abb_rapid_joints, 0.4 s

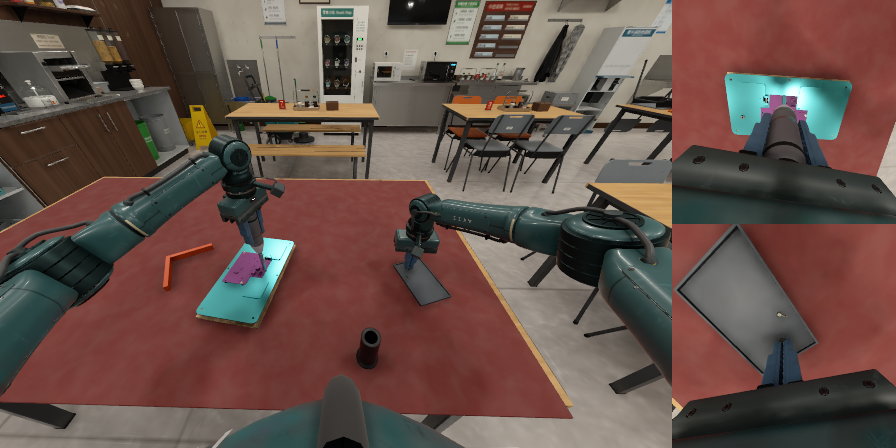R joints 83 26 -107 58 -85 69 -143, 583 -211 15, 1 -1 -100, 7 100 -1, 2. L joints 71 33 -58 80 70 -107 -69, 544 218 162, 0 0 -100, -95 31 0, 36. Torso joints 350. Base. Camera 115 2 531, 79 2 -61, 2 -100 0
T_ROB_R: MoveAbsJ [83.2,25.7,-107.2,58.4,-84.5,69.4,-143.4], vmax, fine, tool0;
T_ROB_R: g_MoveTo 1.8;
T_ROB_L: MoveAbsJ [71.0,33.1,-57.9,79.6,69.6,-107.2,-69.0], vmax, fine, tool0;
T_ROB_L: g_MoveTo 36.0;
Set_torso [350.0];
Set_base [0.0,0.0,0.0];

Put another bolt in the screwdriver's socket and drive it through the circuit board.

T_ROB_R: MoveAbsJ [83.1,25.6,-107.2,58.1,-84.5,69.4,-143.5], vmax, fine, tool0;
T_ROB_R: g_MoveTo 0.0;
T_ROB_L: MoveAbsJ [70.5,33.2,-58.2,79.5,69.4,-106.7,-69.2], vmax, fine, tool0;
T_ROB_L: g_MoveTo 0.2;
Set_base [0.0,0.1,0.0];
